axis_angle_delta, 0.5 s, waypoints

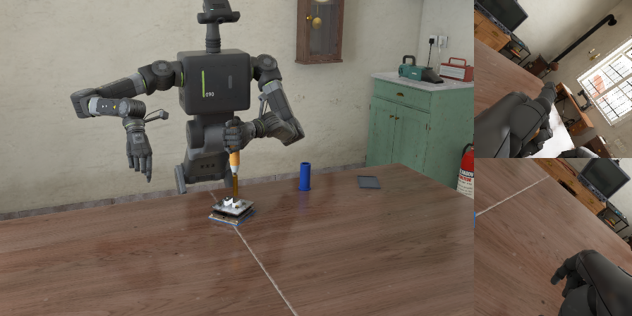R 500 -368 152, 0 1 -100, 100 2 0, 30, tips 16 16 124, 15 78 125, 6 44 74, -10 40 66, -22 39 59. L 543 -149 282, -23 -97 -2, -97 23 2, 0, tips 54 -100 78, 22 -36 71, 5 -31 66, -11 -33 70, -30 -50 78. Base. Camera 1864 -495 671, -90 29 -33, 31 95 -2

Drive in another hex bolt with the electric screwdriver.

right position: 0.0 0.0 0.0; gripper: 3.0; thumb: 0.0 0.0 0.0; index: 0.0 0.0 0.0; middle: 0.0 0.0 0.0; ring: 0.0 0.0 -0.1; little: 0.0 0.0 0.0
left position: -2.3 -2.0 -0.2; rotation: 0.99 -0.12 -0.07 0.4; thumb: 0.1 0.0 0.0; index: 0.0 -0.2 -0.5; middle: 0.0 -0.3 -0.5; ring: 0.0 -0.2 -0.3; little: 0.0 -0.1 -0.1
base: 0.0 0.0 0.0
